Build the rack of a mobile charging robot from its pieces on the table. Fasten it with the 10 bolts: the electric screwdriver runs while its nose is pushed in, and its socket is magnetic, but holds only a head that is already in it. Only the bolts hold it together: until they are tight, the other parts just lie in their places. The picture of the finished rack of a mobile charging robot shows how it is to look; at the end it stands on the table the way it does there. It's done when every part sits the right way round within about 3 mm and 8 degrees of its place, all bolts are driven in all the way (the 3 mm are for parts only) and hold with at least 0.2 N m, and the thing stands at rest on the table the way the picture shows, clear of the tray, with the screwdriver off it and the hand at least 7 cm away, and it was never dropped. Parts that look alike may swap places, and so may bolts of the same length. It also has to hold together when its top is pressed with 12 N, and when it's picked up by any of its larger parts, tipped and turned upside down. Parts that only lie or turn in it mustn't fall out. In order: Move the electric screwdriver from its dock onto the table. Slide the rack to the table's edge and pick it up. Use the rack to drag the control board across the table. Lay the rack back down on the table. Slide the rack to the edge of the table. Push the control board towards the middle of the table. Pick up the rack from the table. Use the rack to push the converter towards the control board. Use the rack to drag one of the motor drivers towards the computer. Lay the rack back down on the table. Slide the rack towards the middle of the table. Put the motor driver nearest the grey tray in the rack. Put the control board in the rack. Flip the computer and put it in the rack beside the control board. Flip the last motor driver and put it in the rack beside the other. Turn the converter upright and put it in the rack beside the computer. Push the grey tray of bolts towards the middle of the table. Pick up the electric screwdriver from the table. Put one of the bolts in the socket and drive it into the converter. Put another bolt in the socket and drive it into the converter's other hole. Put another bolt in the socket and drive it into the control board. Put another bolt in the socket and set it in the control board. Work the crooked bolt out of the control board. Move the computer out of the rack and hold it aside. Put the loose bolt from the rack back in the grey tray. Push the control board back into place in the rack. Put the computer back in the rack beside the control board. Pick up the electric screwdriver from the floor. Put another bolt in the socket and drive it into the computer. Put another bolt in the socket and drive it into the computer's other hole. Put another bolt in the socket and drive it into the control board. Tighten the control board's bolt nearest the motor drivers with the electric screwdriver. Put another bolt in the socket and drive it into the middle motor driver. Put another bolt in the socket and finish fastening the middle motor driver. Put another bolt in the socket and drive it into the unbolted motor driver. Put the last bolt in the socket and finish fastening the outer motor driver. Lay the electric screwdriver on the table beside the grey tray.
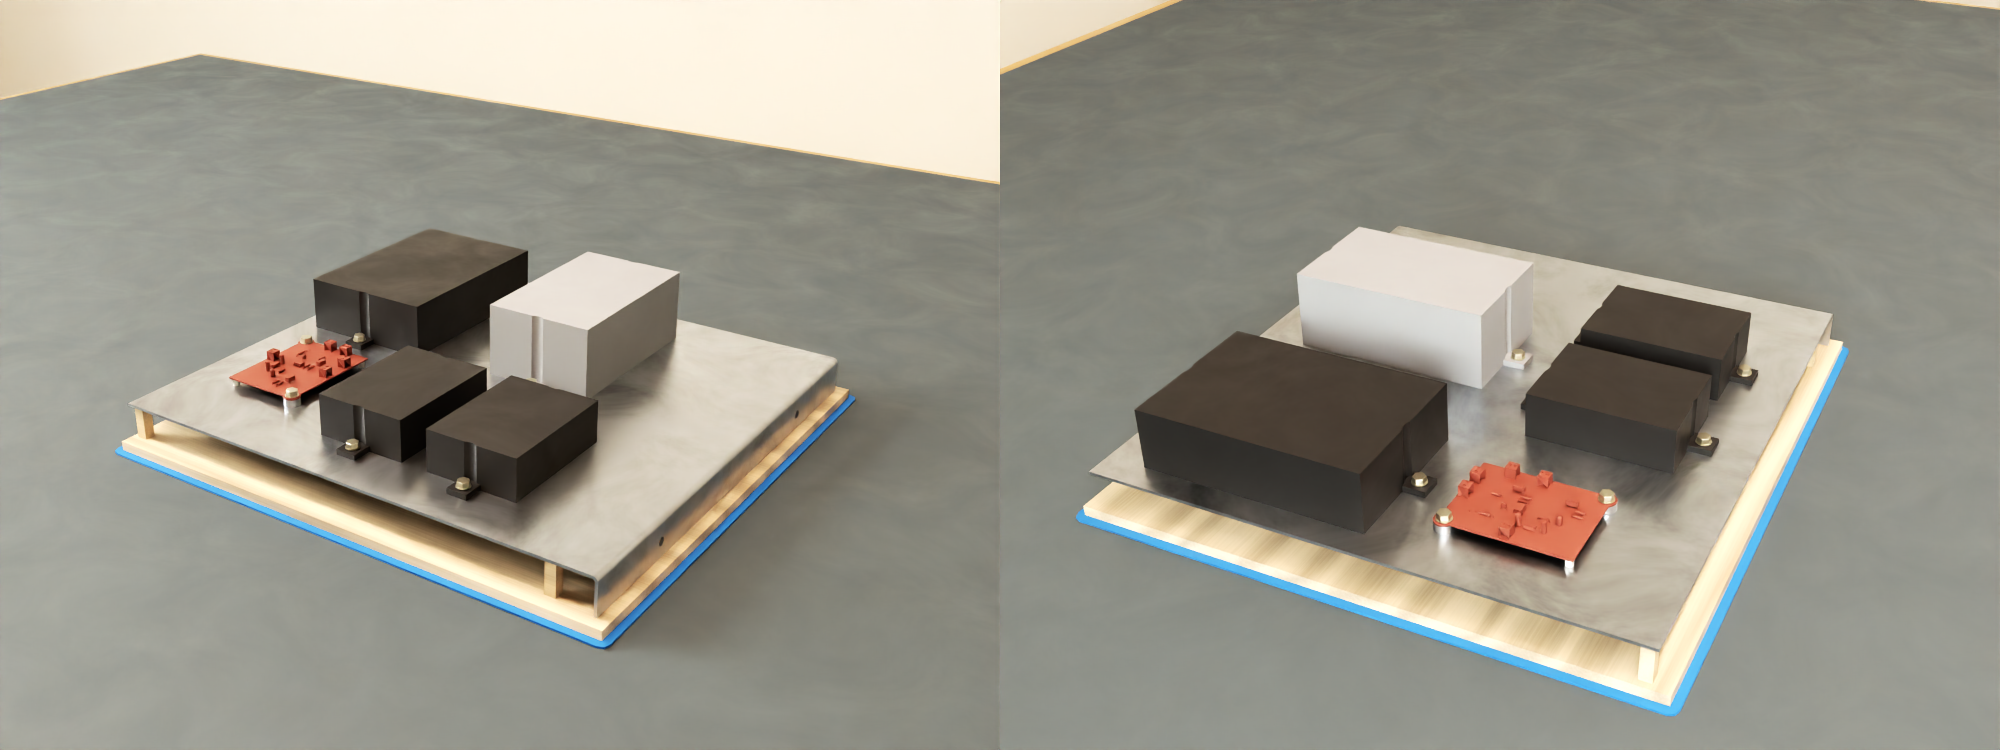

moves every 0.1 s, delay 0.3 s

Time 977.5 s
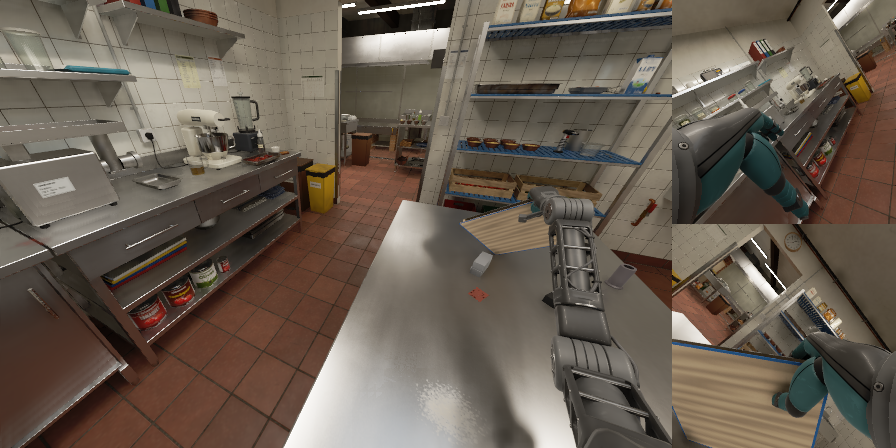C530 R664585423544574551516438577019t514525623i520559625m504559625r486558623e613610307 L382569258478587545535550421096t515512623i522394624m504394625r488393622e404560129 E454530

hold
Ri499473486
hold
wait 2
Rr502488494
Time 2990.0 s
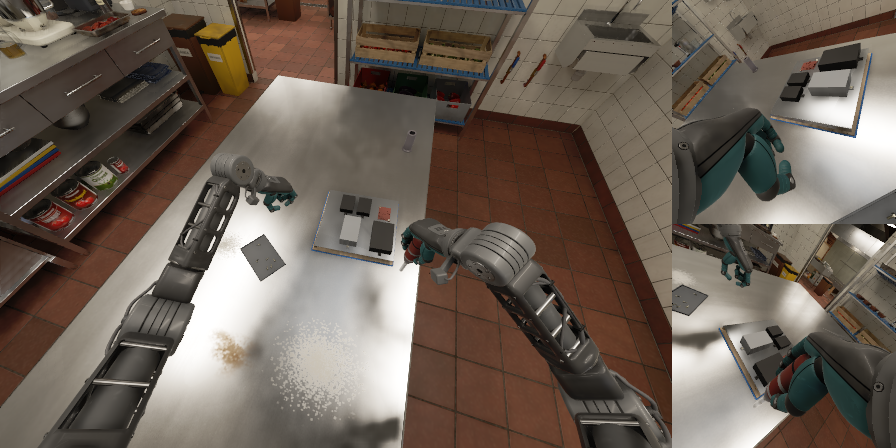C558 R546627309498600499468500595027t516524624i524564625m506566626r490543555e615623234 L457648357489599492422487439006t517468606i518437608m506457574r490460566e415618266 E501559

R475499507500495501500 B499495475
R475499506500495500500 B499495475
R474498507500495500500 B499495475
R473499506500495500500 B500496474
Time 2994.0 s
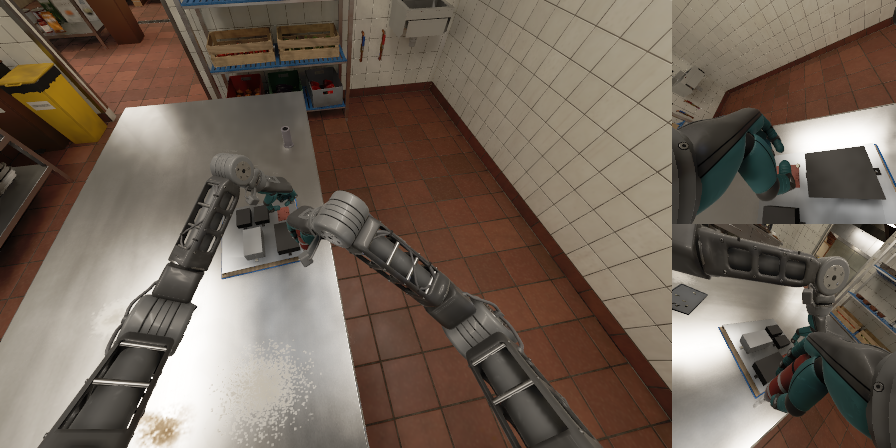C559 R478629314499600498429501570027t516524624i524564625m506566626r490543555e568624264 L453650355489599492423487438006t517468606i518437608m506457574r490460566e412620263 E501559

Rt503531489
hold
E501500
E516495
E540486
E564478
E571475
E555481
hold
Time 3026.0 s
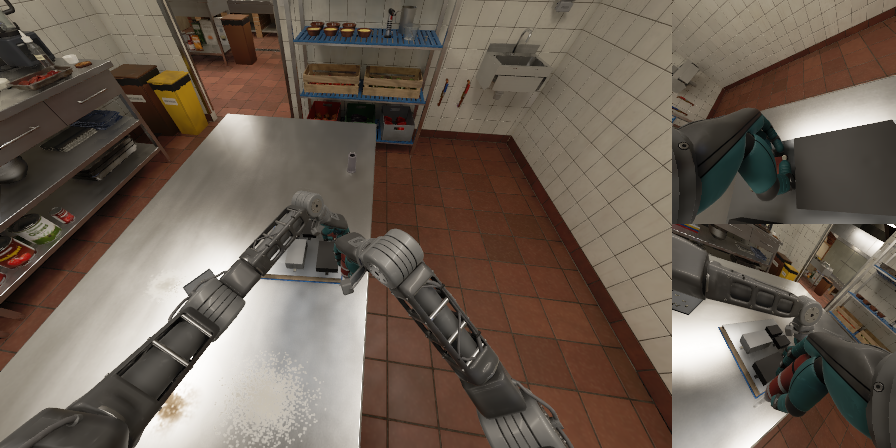C553 R508630316498600498455501589027t515524624i524564625m507566626r490543555e576625240 L499675367487599495407487466006t517468606i518437608m506457574r490460566e436623288 E519552

Lt500498500i500502500
Lt500497499i500503499m500500499r500500499
Lm500500497r500500497
Li500502499m500500497
Lm500500497r500500497
Lt500499500m500500497r500500497
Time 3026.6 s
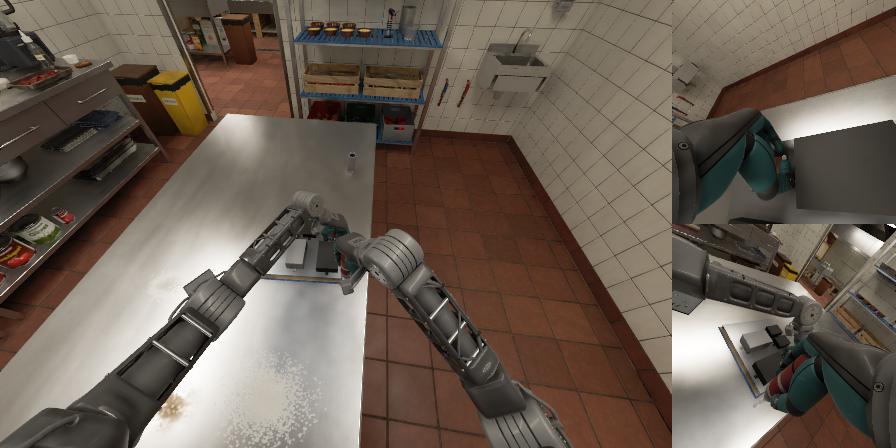C553 R508630316498600498455501589027t515524624i524564625m507566626r490543555e576625240 L499675367487599495407487466004t517467606i518439608m506457574r490460566e436623288 E519552

Li500501500r500499498
hold
Lt500499500i500501500r500499499
Li500501500
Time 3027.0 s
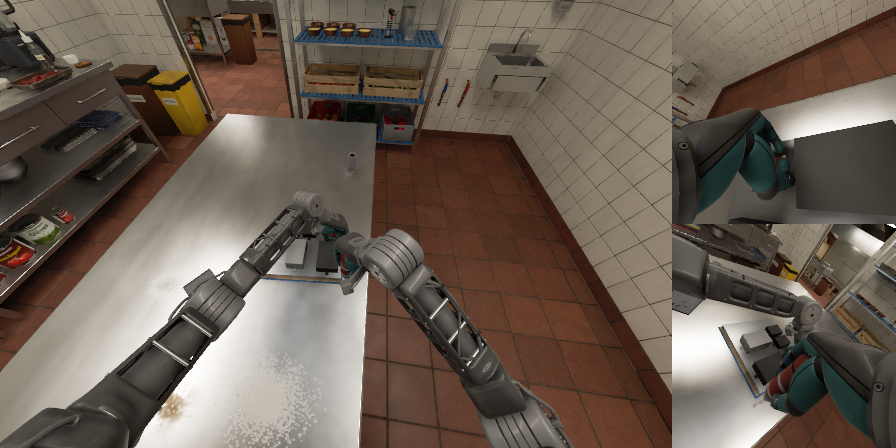C553 R508630316498600498455501589027t515524624i524564625m507566626r490543555e576625240 L499675367487599495407487466001t517465606i518441607m506457570r490460562e436623288 E519552

Lt500499500
Li500501500
Lt500499500
Li500501500
Lm500499499
Lt500499500i500501500
hold
hold
Rt504531489 Lt500499499i500501499
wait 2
Li500501500
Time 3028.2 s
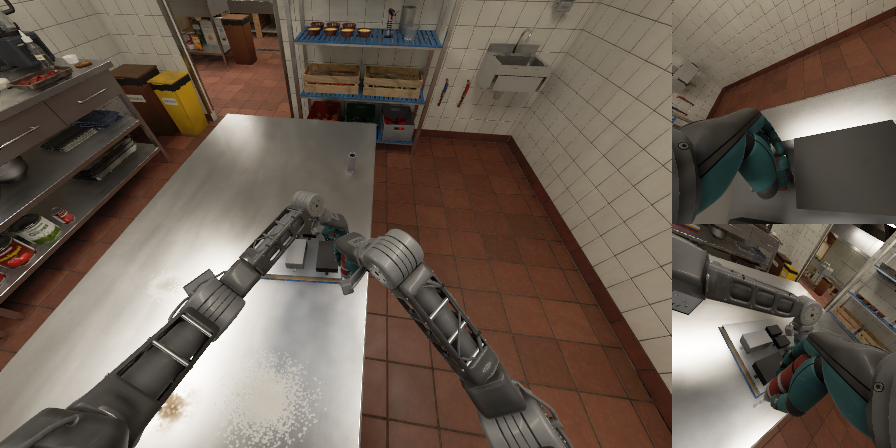C553 R508630316498600498455501589027t515524624i524564625m507566626r490543555e576625240 L499675367487599495407487466000t518463606i519443607m506456568r490458560e436623288 E519552

hold
hold
hold
hold
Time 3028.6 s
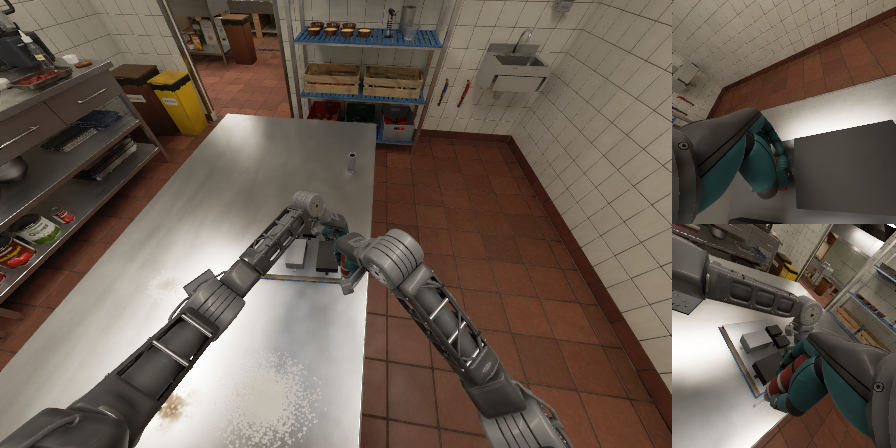C553 R508630316498600498455501589027t516523624i524565625m507566626r490543555e576625240 L499675367487599495407487466000t518462605i519444607m506456568r490458560e436623288 E519552

Rt501529490i498484495m499482492 Lt500499500
Ri498485495
Rt501527490m499479491 Li500501500
Rt500517493i499494498m499485494
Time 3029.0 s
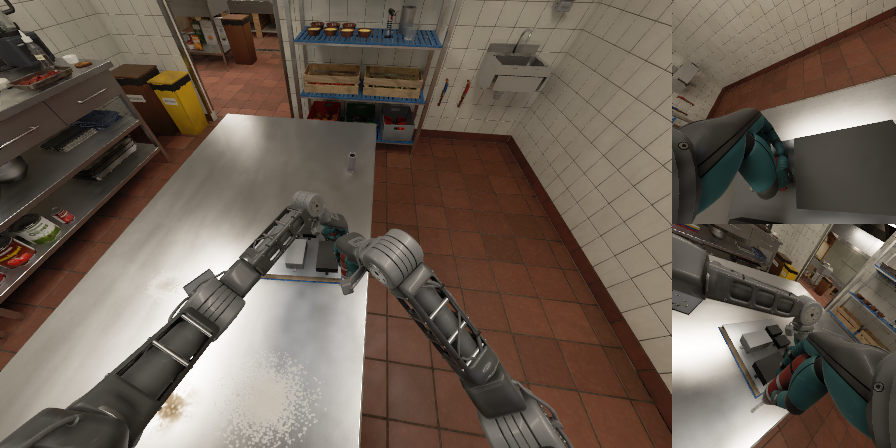C553 R508630316498600498455501589020t518529623i524562625m506567626r490543556e576625240 L499675367487599495407487466000t518462605i519444607m506456568r490458560e436623288 E519552

Ri498492498m499492498
Rt499510496i497489496m499493497
Rt500511496i497489496m500492496
Rt500513494m500491495 Lt500499500
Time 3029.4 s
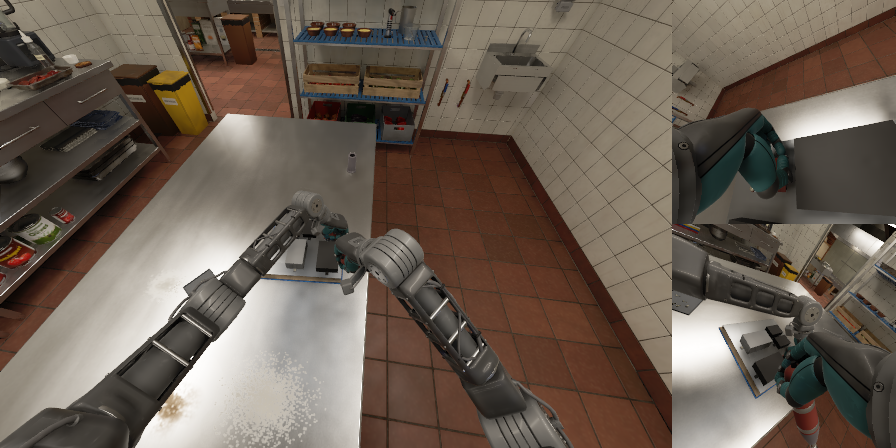C553 R508630316498600498455501589000t518548618i523553623m506551621r489543555e576625240 L499675367487599495407487466000t518461605i519445607m506456568r490458560e436623288 E519552

hold
Rt500514494i499486495m498491495 Li500501500
Rm498489494
R500499501501500498500i498486494
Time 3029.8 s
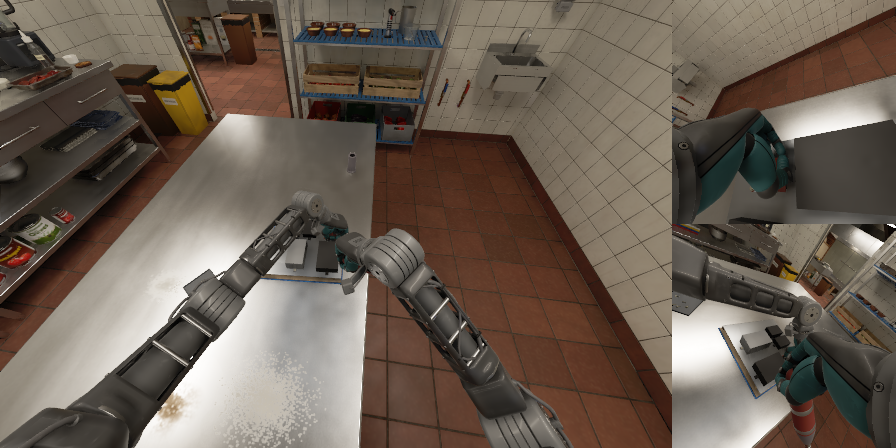C553 R508630316497600498455500589000t519549619i522554624m507550623r490543555e576625239 L499675367487599495407487466000t518461605i519445607m506456568r490458560e436623288 E519552

R500501500500500499500t502512494i496487495m501496499 L501501501
Ri497493497
R500500500500500500500t502504498m500498500 L500500499
Rt501504498i498495498m500498500 Lt500499501
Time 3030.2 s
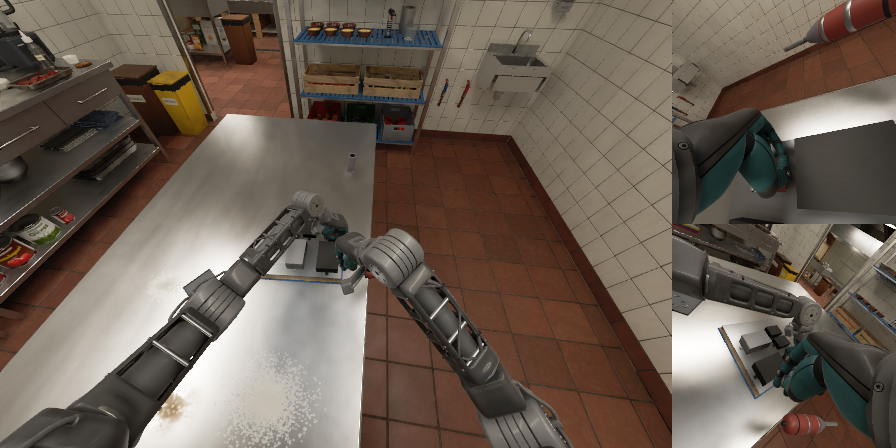C552 R508630316498600499455500590000t516557615i523544621m505541618r490543555e576625240 L499675367487599496407487466000t518460605i519446607m506456568r490458560e436623288 E519552

Rt502504499i498494498
hold
Li500501500
Rt504502499
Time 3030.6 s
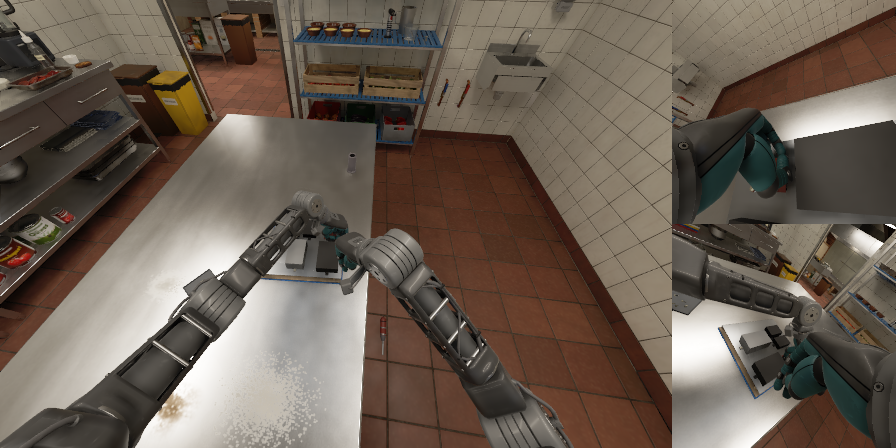C552 R508630316498600499455500590000t516561614i521542621m505537618r490543555e576625240 L500675367487599496407487466000t518460605i519446607m506456568r490458560e436623288 E519552

Lt500499500
hold
hold
L500501500
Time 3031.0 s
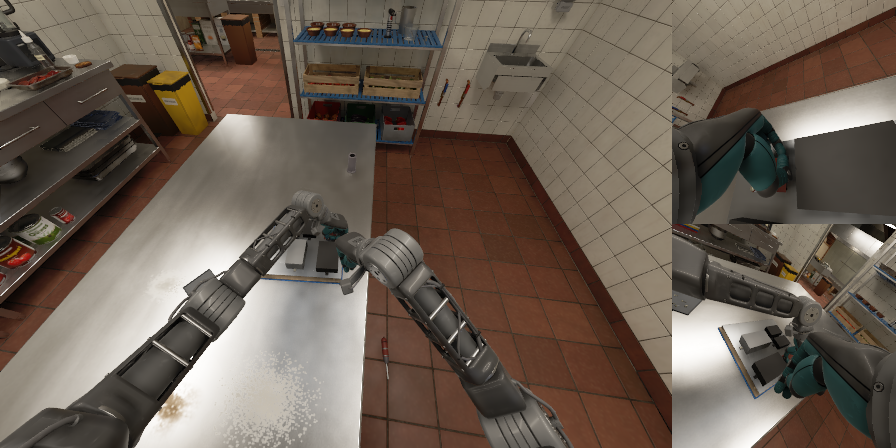C552 R508630316498600499455500590000t513563613i519538620m505538618r490543555e576625240 L500675367487599496407487466000t518459605i519446607m506456568r490458560e436623288 E519552

L500502500i500501500
Rt504500501 L500502500
hold
hold
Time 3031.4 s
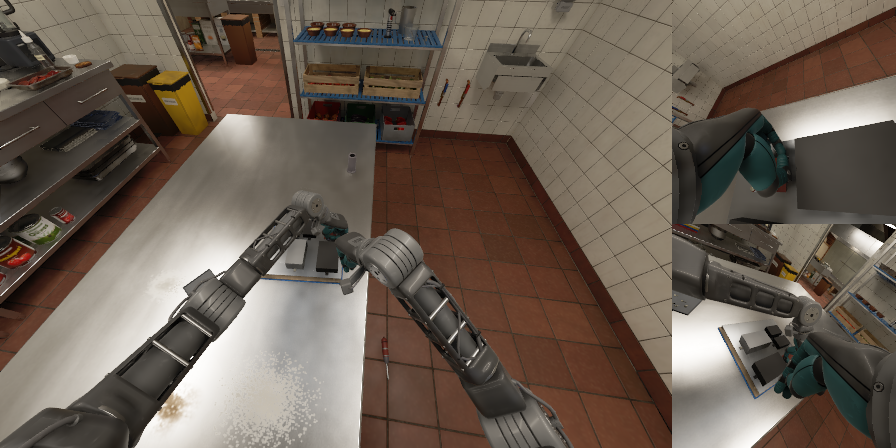C552 R508630316498600499455500590000t513564612i519538620m505537618r490543555e576625240 L499675367487599496407487466000t517459605i519446607m506456568r490458560e436623288 E519552

hold
Rt504501500
hold
hold
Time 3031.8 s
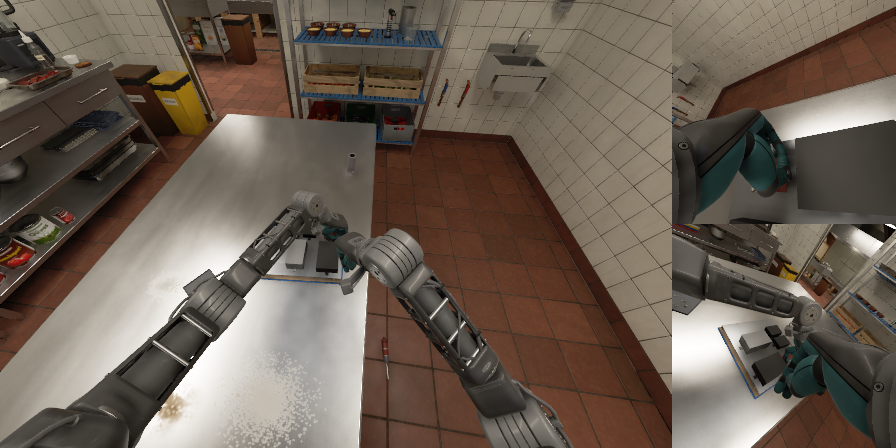C552 R508630316498600499455500590000t513564613i519538620m505538618r490543555e576625240 L500675367487599496407487466000t517459605i519447607m506456568r490458560e436623288 E519552

hold
hold
hold
hold
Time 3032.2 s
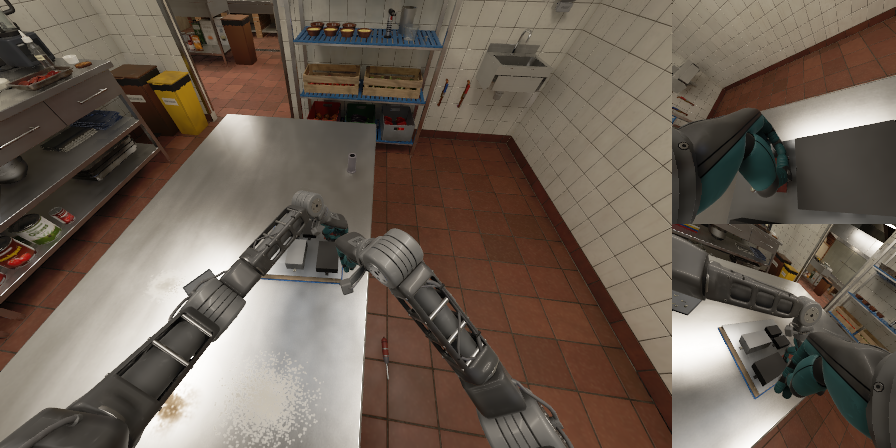C552 R508630316498600499455500590000t513564613i519538620m505538618r490543555e576625240 L500675367487599496407487466000t517459605i519447607m506456568r490458560e436623288 E519552

hold
hold
hold
hold
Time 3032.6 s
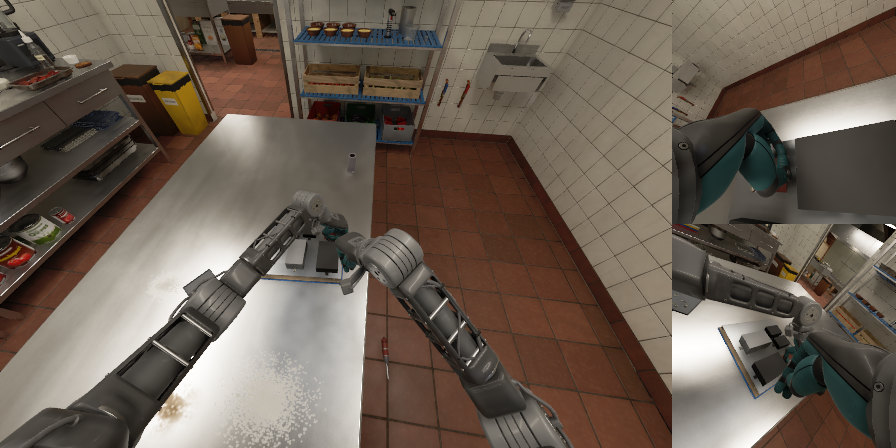C552 R508630316498600499455500590000t513564613i519538620m505537618r490543555e576625240 L500675367487599496407487466000t517459605i519447607m506456568r490458560e436623288 E519552

hold
hold
hold
hold
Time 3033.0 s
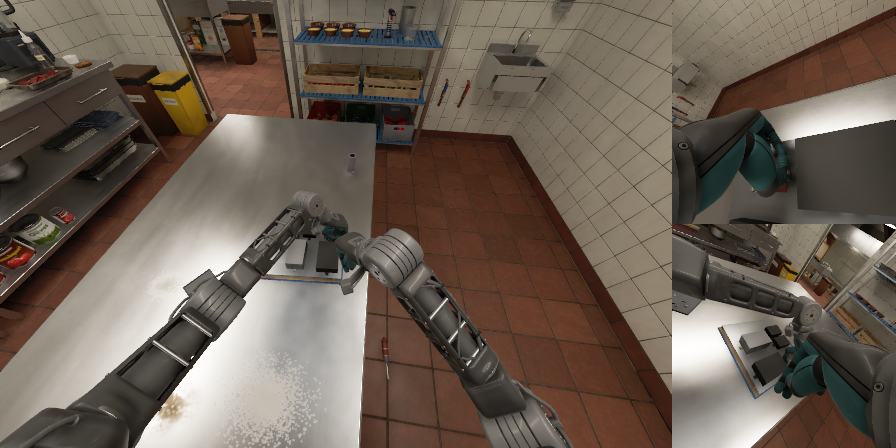C552 R508630316498600499455500590000t513564613i519538620m505538618r490543555e576625240 L500675367487599496407487466000t517459605i519447607m506456568r490458560e436623288 E519552

hold
hold
hold
hold
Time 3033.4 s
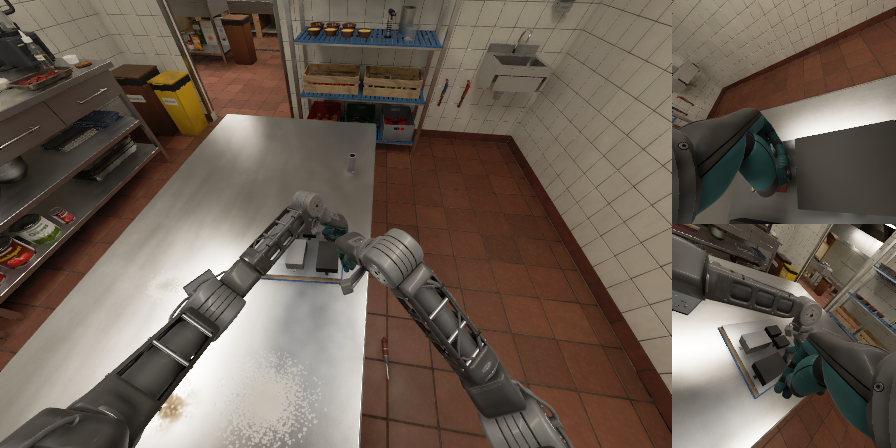C552 R508630316498600499455500590000t513564613i519538620m505537618r490543555e576625240 L500675367487599496407487466000t517459605i519447607m506456568r490458560e436623288 E519552

hold
hold
hold
hold
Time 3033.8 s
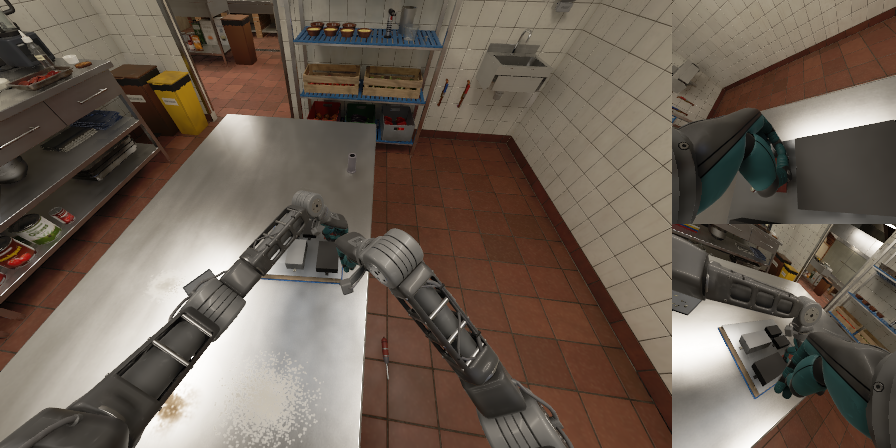C552 R508630316498600499455500590000t513564613i519538620m505537618r490543555e576625240 L500675367487599496407487466000t517459605i519447607m506456568r490458560e436623288 E519552

hold
hold
hold
hold
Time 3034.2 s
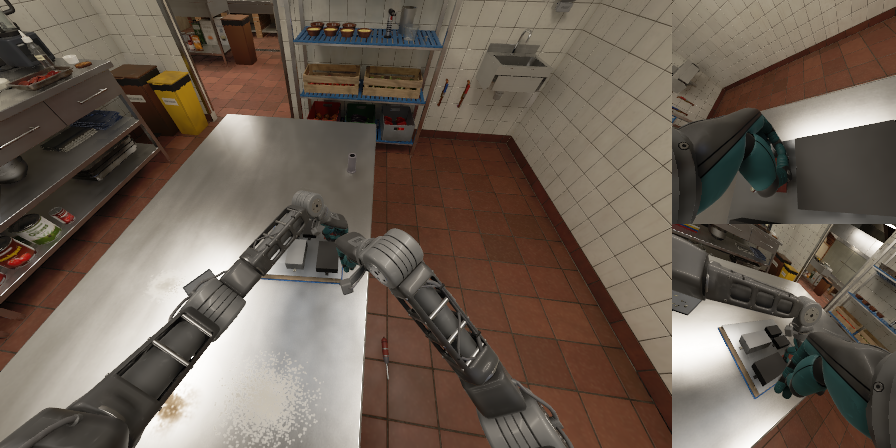C552 R508630316498600499455500590000t513564613i519538620m505537618r490543555e576625240 L500675367487599496407487466000t517459605i519447607m506456568r490458560e436623288 E519552

hold
hold
hold
hold
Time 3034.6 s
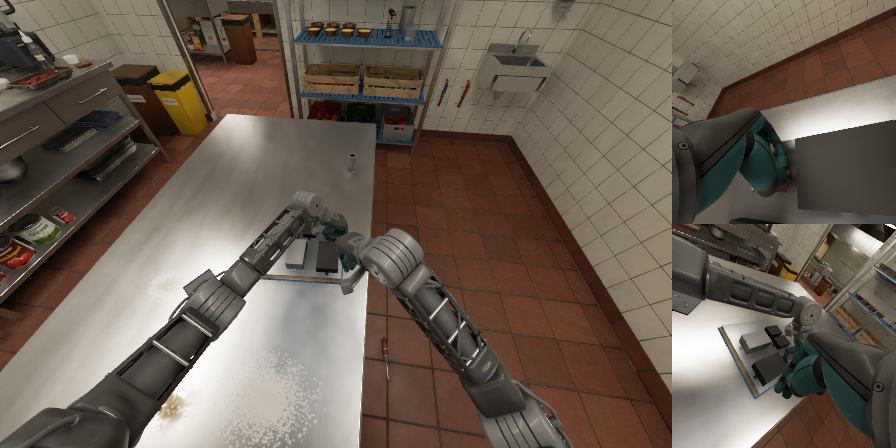C552 R508630316498600499455500590000t513564613i519538620m505537618r490543555e576625240 L500675367487599496407487466000t517459605i519447607m506456568r490458560e436623288 E519552

hold
hold
hold
hold
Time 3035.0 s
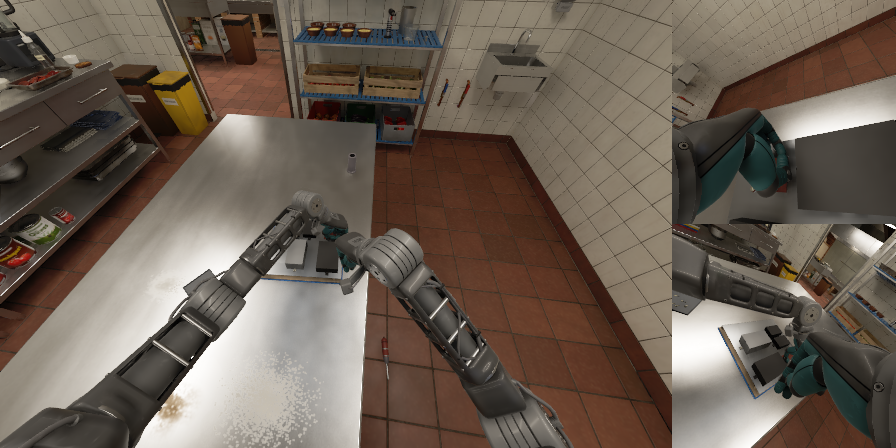C552 R508630316498600499455500590000t513564613i519538620m505537618r490543555e576625240 L500675367487599496407487466000t517459605i519447607m506456568r490458560e436623288 E519552

hold
hold
hold
hold
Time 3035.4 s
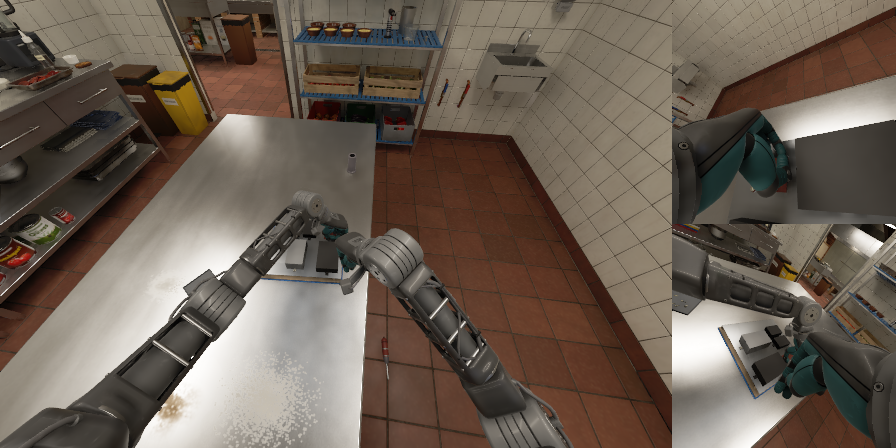C552 R508630316498600499455500590000t513564613i519538620m505537618r490543555e576625240 L500675367487599496407487466000t517459605i519447607m506456568r490458560e436623288 E519552

hold
hold
hold
hold
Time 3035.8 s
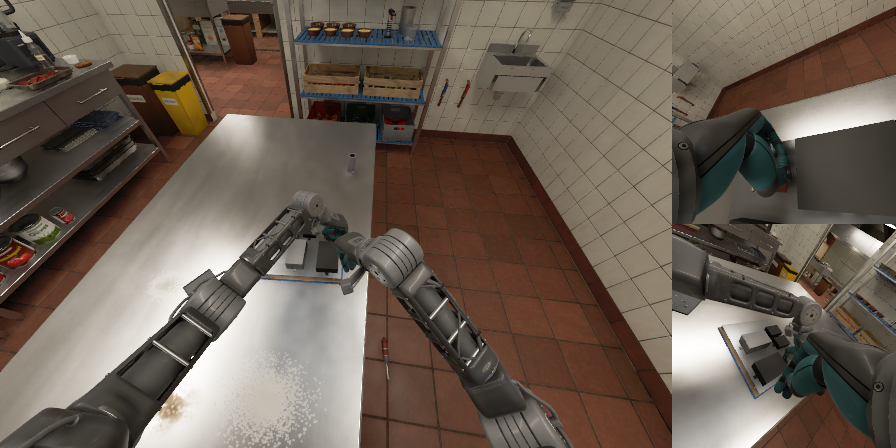C552 R508630316498600499455500590000t513564613i519538620m505537618r490543555e576625240 L500675367487599496407487466000t517459605i519447607m506456568r490458560e436623288 E519552

hold
hold
hold
hold
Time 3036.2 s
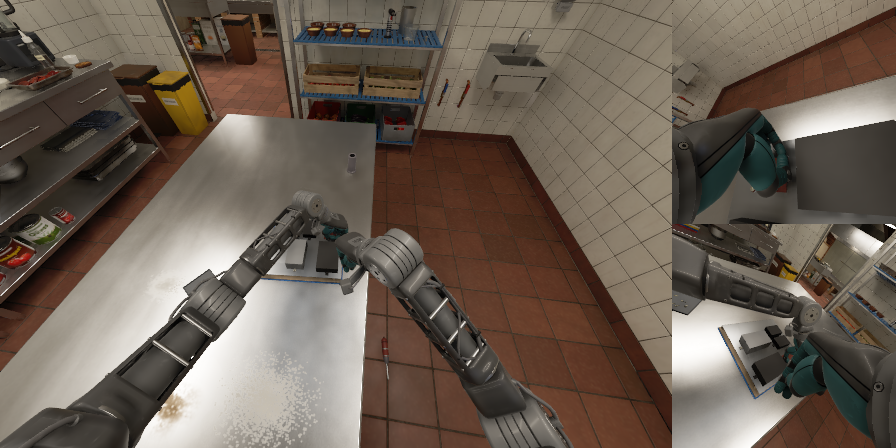C552 R508630316498600499455500590000t513564613i519538620m505537618r490543555e576625240 L500675367487599496407487466000t517459605i519447607m506456568r490458560e436623288 E519552

hold
hold
hold
hold
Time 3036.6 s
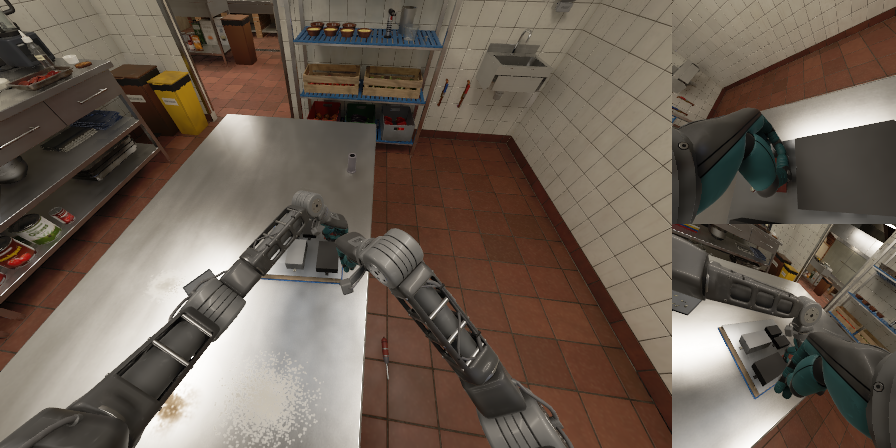C552 R508630316498600499455500590000t513564613i519538620m505537618r490543555e576625240 L500675367487599496407487466000t517459605i519447607m506456568r490458560e436623288 E519552

hold
hold
hold
hold
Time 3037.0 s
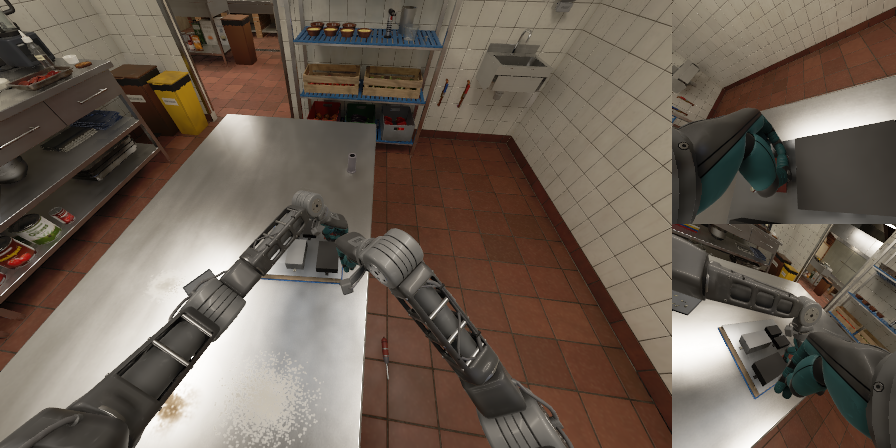C552 R508630316498600499455500590000t513564613i519538620m505537618r490543555e576625240 L500675367487599496407487466000t517459605i519447607m506456568r490458560e436623288 E519552

hold
hold
hold
hold
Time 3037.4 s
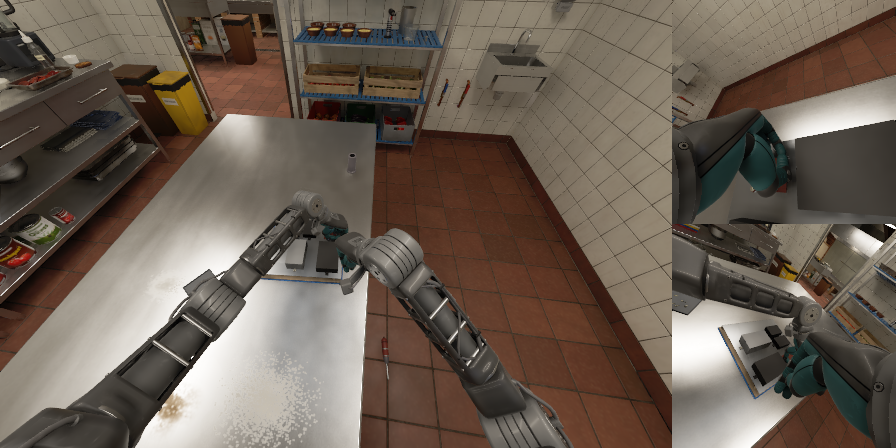C552 R508630316498600499455500590000t513564613i519538620m505537618r490543555e576625240 L500675367487599496407487466000t517459605i519447607m506456568r490458560e436623288 E519552

hold
hold
hold
hold
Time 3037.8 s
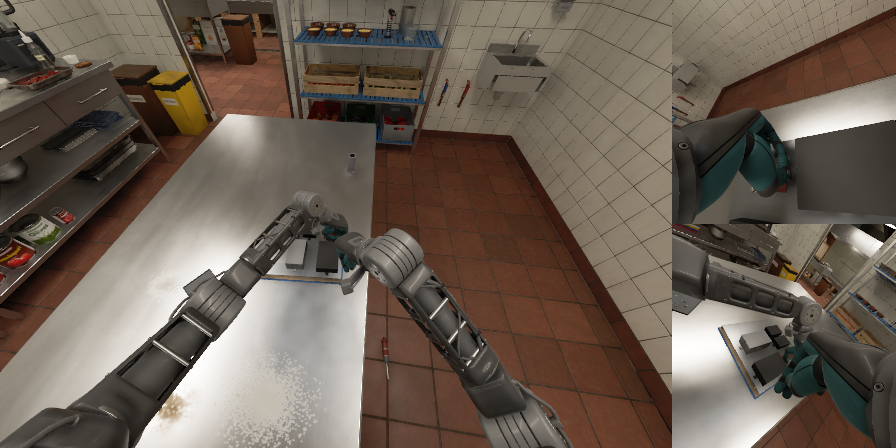C552 R508630316498600499455500590000t513564613i519538620m505537618r490543555e576625240 L500675367487599496407487466000t517459605i519447607m506456568r490458560e436623288 E519552

hold
hold
hold
hold
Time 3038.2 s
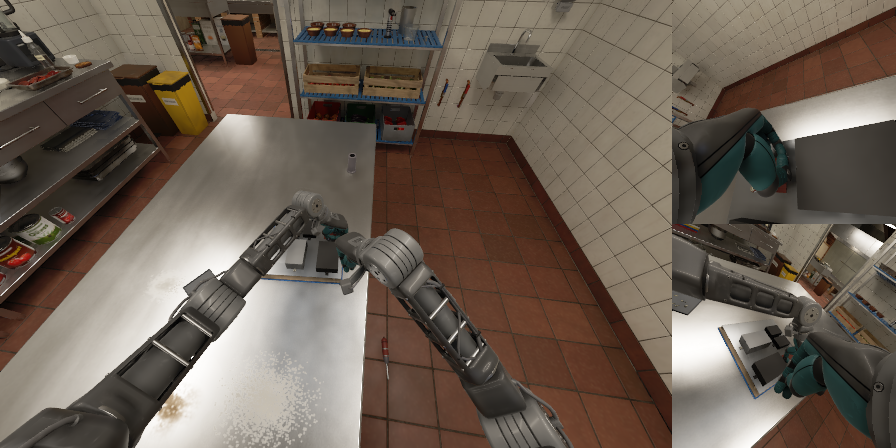C552 R508630316498600499455500590000t513564613i519539620m505537618r490543555e576625240 L500675367487599496407487466000t517459605i519447607m506456568r490458560e436623288 E519552

hold
hold
hold
hold
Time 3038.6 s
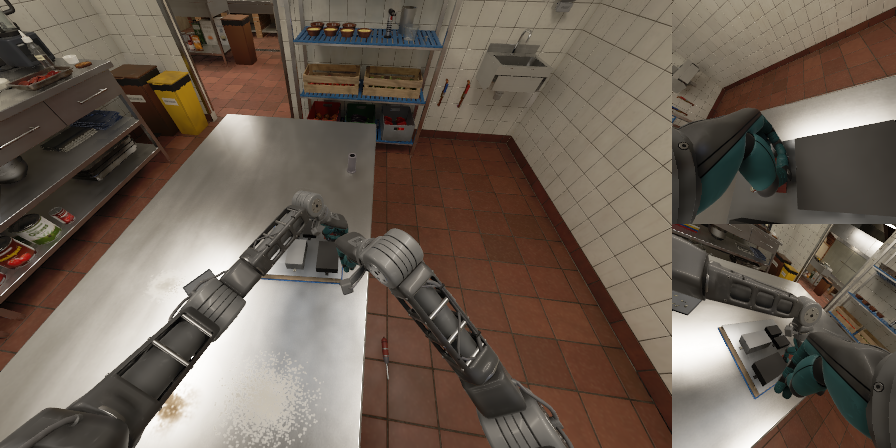C552 R508630316498600499455500590000t513564613i519539620m505537618r490543555e576625240 L500675367487599496407487466000t517459605i519447607m506456568r490458560e436623288 E519552

hold
hold
hold
hold
hold
